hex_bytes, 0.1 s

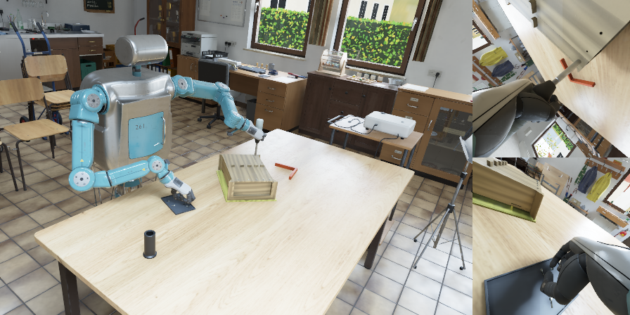R -151 823 1325, 8 97 23, 95 0 -32, 4, tips 18 33 107, 18 61 108, 6 44 74. L 207 636 1771, 51 29 81, -76 -28 58, 0, tips 37 -65 102, 20 -34 72, 5 -34 71. Base. Camera 841, 4 40 91, 100 -10 0

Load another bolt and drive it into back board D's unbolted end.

800800800800800800F5D8008008008008008008008008007F08027F9800800800FFF800800800800800800800800800800800800
